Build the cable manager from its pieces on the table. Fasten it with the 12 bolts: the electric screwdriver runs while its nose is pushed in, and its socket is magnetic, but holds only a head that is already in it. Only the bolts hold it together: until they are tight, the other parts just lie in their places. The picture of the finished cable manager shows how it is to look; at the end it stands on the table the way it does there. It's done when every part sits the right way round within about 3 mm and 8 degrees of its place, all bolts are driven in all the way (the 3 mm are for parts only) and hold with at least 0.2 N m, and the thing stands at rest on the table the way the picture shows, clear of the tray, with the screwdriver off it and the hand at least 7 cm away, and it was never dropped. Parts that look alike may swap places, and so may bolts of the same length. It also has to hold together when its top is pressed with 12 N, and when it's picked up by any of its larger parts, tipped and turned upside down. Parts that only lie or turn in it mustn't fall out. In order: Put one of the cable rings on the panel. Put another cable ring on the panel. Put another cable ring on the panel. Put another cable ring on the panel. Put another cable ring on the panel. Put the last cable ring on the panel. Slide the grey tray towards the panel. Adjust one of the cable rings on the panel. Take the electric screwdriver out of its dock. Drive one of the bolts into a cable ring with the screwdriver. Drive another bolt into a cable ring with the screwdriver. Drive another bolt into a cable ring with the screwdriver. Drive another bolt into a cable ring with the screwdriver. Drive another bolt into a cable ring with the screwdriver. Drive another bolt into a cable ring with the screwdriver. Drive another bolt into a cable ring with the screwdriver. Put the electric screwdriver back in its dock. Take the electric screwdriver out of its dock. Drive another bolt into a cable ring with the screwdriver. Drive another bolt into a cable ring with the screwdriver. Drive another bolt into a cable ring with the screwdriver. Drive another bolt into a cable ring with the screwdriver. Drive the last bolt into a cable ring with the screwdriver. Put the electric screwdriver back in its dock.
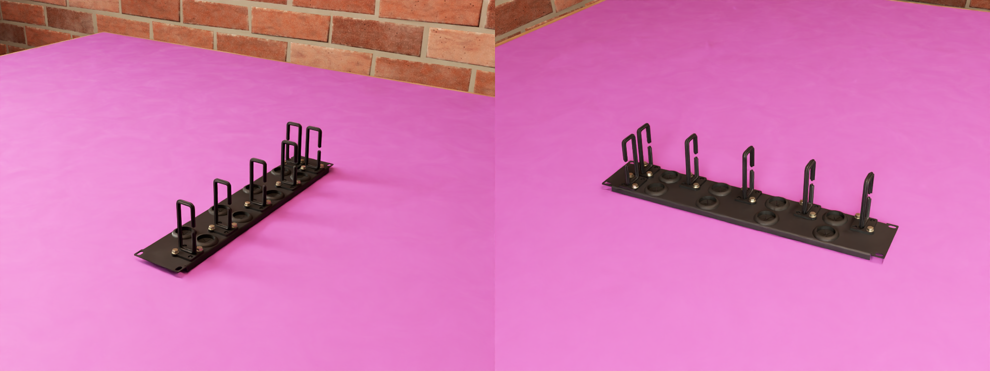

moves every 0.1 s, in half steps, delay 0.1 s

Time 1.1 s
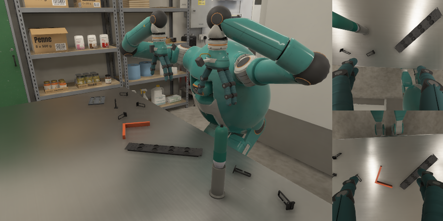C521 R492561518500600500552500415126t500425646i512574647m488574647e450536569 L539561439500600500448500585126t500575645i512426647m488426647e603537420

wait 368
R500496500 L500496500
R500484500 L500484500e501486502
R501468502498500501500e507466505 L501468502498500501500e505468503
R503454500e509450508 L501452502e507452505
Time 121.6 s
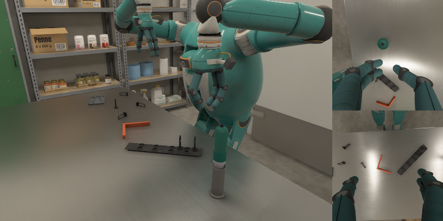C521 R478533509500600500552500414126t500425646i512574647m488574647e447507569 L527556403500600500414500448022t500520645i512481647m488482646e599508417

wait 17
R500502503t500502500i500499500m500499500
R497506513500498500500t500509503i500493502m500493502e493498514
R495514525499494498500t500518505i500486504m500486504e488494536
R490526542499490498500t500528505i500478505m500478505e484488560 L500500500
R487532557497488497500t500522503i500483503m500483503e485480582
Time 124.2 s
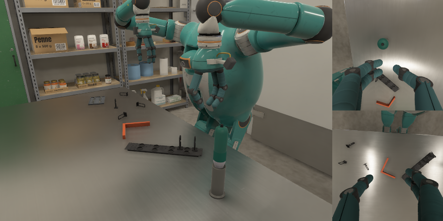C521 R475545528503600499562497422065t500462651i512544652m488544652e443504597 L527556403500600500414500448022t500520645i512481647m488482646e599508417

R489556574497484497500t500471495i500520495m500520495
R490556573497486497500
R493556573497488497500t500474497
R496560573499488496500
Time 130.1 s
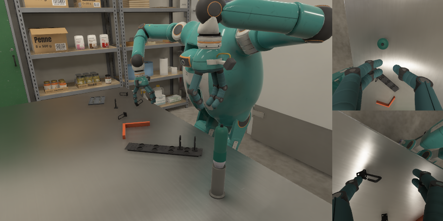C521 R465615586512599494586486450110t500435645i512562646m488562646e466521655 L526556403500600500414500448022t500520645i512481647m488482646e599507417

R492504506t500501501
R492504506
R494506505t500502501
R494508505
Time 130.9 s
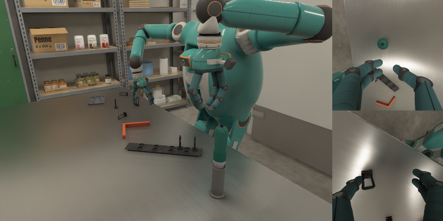C521 R462618588513599493586486450109t500436646i512562646m488562646e466521655 L526556403500600500414500448022t500520645i512481647m488482646e599507417

R496508501t500499500
R496504501
R494496502
R493486504t500501500
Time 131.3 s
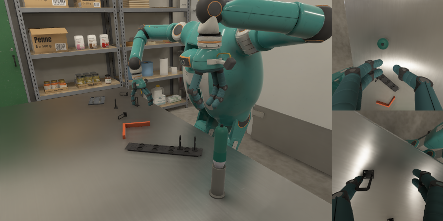C521 R462619589513599493586486450110t500436646i512562646m488562646e466522655 L526556403500600500414500448022t500520645i512481647m488482646e599507417

R493464504
R491444505500498500500t500504500i500495500m500495500
R493428504501494502500t500512500i500488500m500488500
R494426502503486503500i500488500m500488500
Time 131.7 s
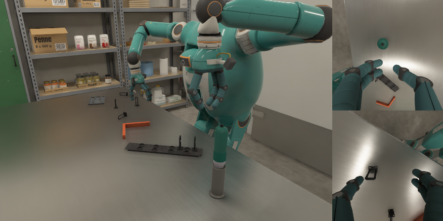C521 R459608590512599494587487452100t500440646i512558646m488558646e468513657 L526556403500600500414500448022t500520645i512481647m488482646e599507417

R492434499504476502500i500488500m500488500
R486448499507466502500t500505499i500488500m500488500
R479468499508456504500t500504499i500488500m500488500
R474486500507452502500t500506500i500488500m500488500
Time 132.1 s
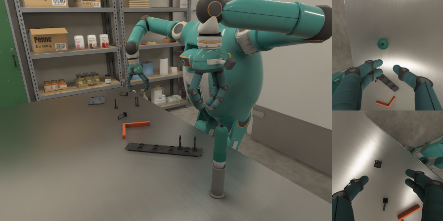C521 R457597590511599500595490470078t500449646i512545646m488545646e469509657 L527556403500600500414500448022t500520645i512481647m488482646e599507417

R474500503507450502500t500508500i500488500m500488500
R477510506507452502500t500509500i500488500m500488500
R483516511506454501500t500509500i500488500m500488500
R487516513504460499500t500512500i500488500m500488500
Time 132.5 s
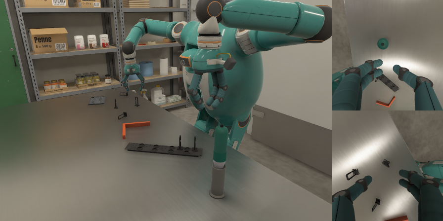C521 R452597591508599508600492505056t500458645i512531647m488531647e466512654 L526556403500600500414500448022t500520645i512481647m488482646e599507417

R495514512503470500500t500512500i500490500m500490500
R499508508500480500500t500512500i500495500m500495500
R501504504500490500500t500512500i500496500m500496500
Rt500502499
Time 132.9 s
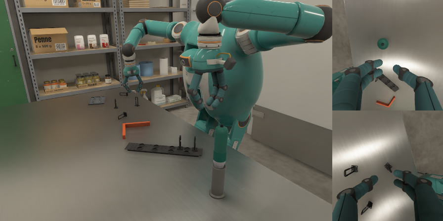C521 R451599593507599510596491525032t500472645i512521647m488521647e466514654 L526556403500600500414500448022t500520645i512481647m488482646e599507417

Rt500510497i500490497m500490497
Rt500518493i500484494m500484494
Rt500519493i500485494m500485494
Rt500512496i500492497m500492497
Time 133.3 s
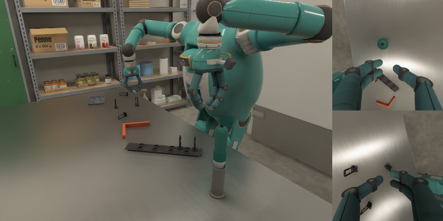C521 R451600593506599511596491525006t500486641i512509643m488509643e466514654 L526556403500600500414500448022t500520645i512481647m488482646e599507417

Rt500490506i500512505m500512505
Rt500487507
hold
hold
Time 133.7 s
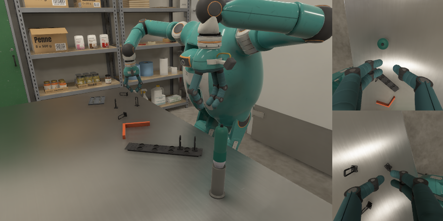C521 R451600593506599511596491525016t500482645i512516646m488516646e466514654 L526556403500600500414500448022t500520645i512481647m488482646e599507417

Ri500502500m500502500
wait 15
R502504499500502500500
R504512499500506500500
R506524501500510500500
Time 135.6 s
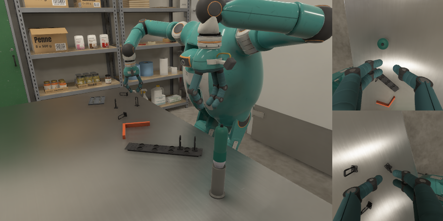C521 R451600593506599511597491525022t500480646i512519647m488519647e466514654 L526556403500600500414500448022t500520645i512481647m488482646e599507417

R508534501500516500500
R508538501500516500500
R506536501500512500500
R503530500500508500500
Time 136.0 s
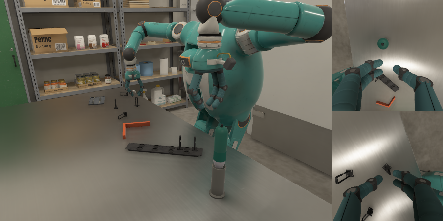C521 R453606593508599510598491515022t500480646i512519647m488519647e465518654 L526556403500600500414500448022t500520645i512481647m488482646e599507417

R501520502
R500512500
R500506500
hold
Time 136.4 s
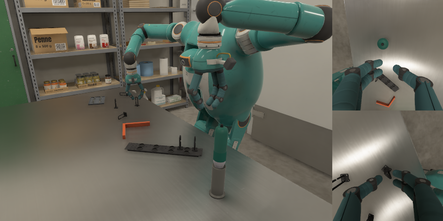C521 R453611593508599510599491512022t500480646i512519647m488519647e464521653 L526556403500600500414500448022t500520645i512481647m488482646e599507417

hold
R500500500t500504500i500497500m500497500
Rt500505500i500495500m500495500
Rt500505500
Rt500501500i500499500m500499500
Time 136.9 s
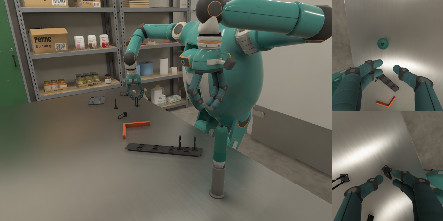C521 R453611593508599510599491512017t500483646i512517647m488517647e464521653 L526556403500600500414500448022t500520645i512481647m488482646e599507417

Rt500504498i500497499m500497499
Rt500505498i500496499m500496499
hold
hold
Rt500501500
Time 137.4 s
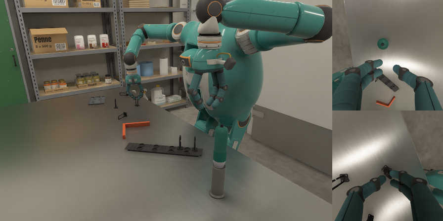C521 R453611593508599510599491512005t500489644i512511646m488511646e464521653 L526556403500600500414500448022t500520645i512481647m488482646e599507417

Rt500502500
Ri500499500m500499500
hold
Rt500501500i500499500m500499500
Rt500501500i500499500m500499500
Rt500501500i500499500m500499500
Rt500501500i500498500m500499500
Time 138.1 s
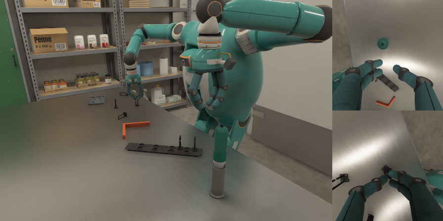C521 R453611593508599510599491512001t500492644i512510646m488510646e464521653 L526556403500600500414500448022t500520645i512481647m488482646e599507417

Rt500501500m500499500
R500498500m500499500
R500494500t500502500m500498500
R500488500
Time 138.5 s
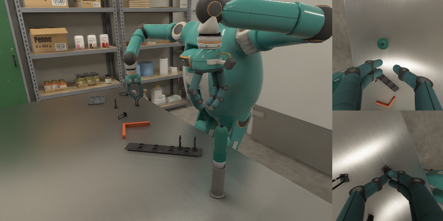C521 R453611593508599510599491512000t500492644i512509646m488509646e464521653 L526556403500600500414500448022t500520645i512481647m488482646e599507417

R501482502i500498500
R500478500t500502499i500497499
R499478498m500499500
R499484498
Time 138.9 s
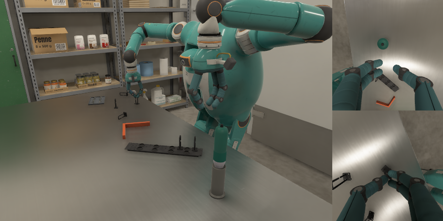C521 R453607593508599510599491512000t500493644i512509646m488507645e465518654 L527556403500600500414500448022t500520645i512481647m488482646e599507417

R499490498
hold
R500498500
hold
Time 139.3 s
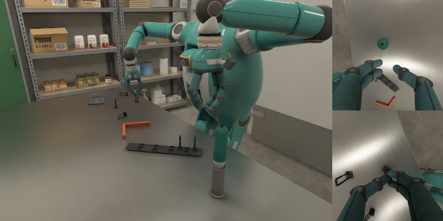C521 R453605593508599510599491512000t500493644i512509646m488507645e465517654 L526556403500600500414500448022t500520645i512481647m488482646e599507417

hold
hold
hold
Ri500497499
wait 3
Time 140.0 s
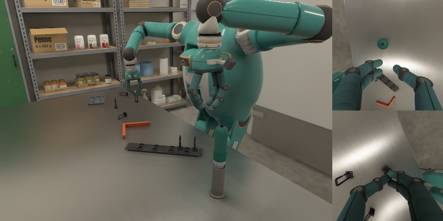C521 R453605593508599510599491512000t500493644i512508646m488507645e465517654 L526556403500600500414500448022t500520645i512481647m488482646e599507417

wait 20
Rt500501500
hold
hold
Rt500502499
hold
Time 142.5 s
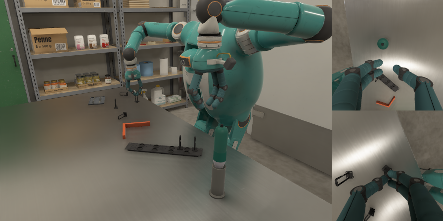C521 R453605593508599510599491512000t500493644i512508646m488507645e465517654 L526556403500600500414500448022t500520645i512481647m488482646e599507417

hold
Rm500499500
hold
R501498494
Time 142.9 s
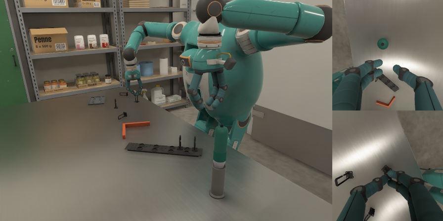C521 R453605593508599510599491512000t500493644i512508646m488506645e465517654 L526556403500600500414500448022t500520645i512481647m488482646e599507417

R504496483500504500500e491502489
R510492468500508500500
R515486449500512500500
R525484433500516500500
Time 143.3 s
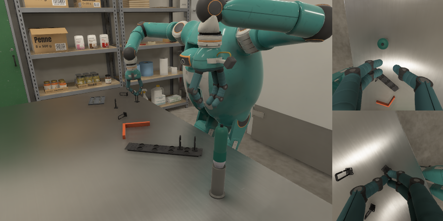C521 R455604587508599509599491506000t500493644i512508646m488506645e462520650 L527556403500600500414500448022t500520645i512481647m488482646e599507417

R529480422498520501500
R531478415498520501500
R530480411500522500500
R527482410500522500500
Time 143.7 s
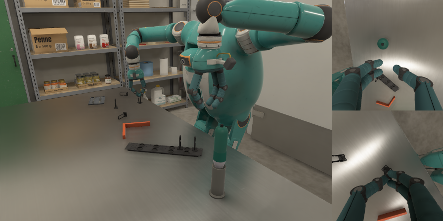C521 R461600571509599508599492494000t500493644i512508646m488506645e456526642 L527556403500600500414500448022t500520645i512481647m488482646e599507417

R524484410499522498500
R525484407497522500500
R525486407498522501500
R525486407500520500500
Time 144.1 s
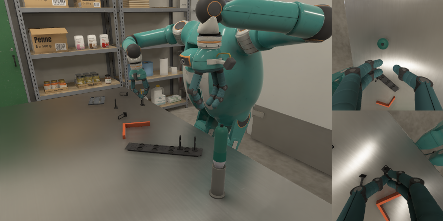C521 R466596552510599506597492477000t500493644i512508646m488506645e448534625 L526556403500600500414500448022t500520645i512481647m488482646e599507417

R526488409500520500500
R527492407498522501500
R530496405497522500500
R530498405499522498500
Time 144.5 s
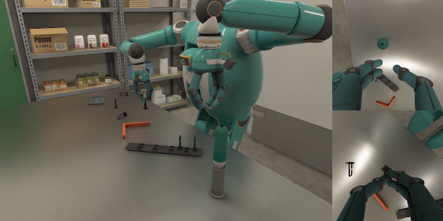C521 R472594532510599504592492462000t500493644i512508646m488506645e445540604 L526556403500600500414500448022t500520645i512481647m488482646e599507417

R532500406499522498500
R532500406498522501500e509506404
R529500406498520501500
R529502409499520498500
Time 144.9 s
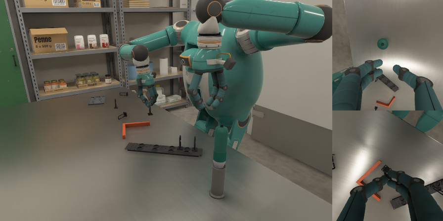C521 R479594511511599502585492448000t500493644i512508646m488506645e447542583 L526556403500600500414500448022t500520645i512481647m488482646e599507417

R527500410499522498500
R530506413499522498500
R530508413497522500500
R527510413497522500500
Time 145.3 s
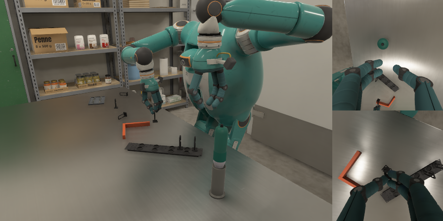C521 R485595492513599501575491435000t500493644i512508646m488506645e453543564 L526556403500600500414500448022t500520645i512481647m488482646e599507417

R524512413499522498500
R522514414499520498500
R527516416500518500500
R527522429500516500500
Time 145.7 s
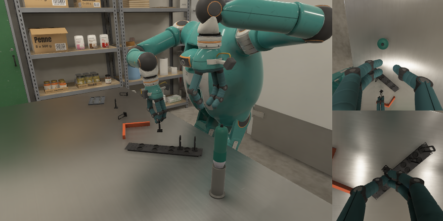C521 R491598471513599499563490423000t500493644i512508646m488506645e466543544 L526556403500600500414500448022t500520645i512481647m488482646e599507417

R519530448497512500500
R510534471497508500500
R504532489
R500528497
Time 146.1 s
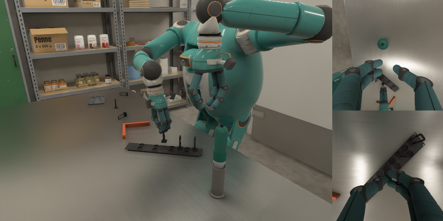C521 R494604463514599497558490419000t500493644i512508646m488506645e472544539 L526556403500600500414500448022t500520645i512481647m488482646e599507417

R498520501
R498512501
hold
hold
